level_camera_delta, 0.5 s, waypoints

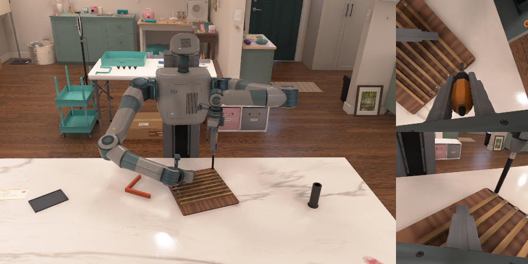R -6 985 1488, 37 46 81, 91 0 -41, 0. L 100 853 1532, 0 100 0, 24 0 97, 27. Base. Camera 1775, 1 45 89, 100 -3 0

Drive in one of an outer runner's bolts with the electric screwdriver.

R499505500499500501500 L499507500500500500490 B500500500
